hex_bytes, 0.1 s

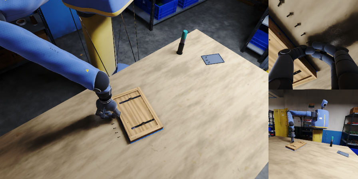R -143 941 502, 0 100 1, -98 -1 19, 0, tips 0 -6 157, 15 5 159, -15 4 159. Base. Camera 954, 0 80 60, 100 -1 0

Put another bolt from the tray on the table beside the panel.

7FE80380E800800800FFF800800800800800800800800800800800800
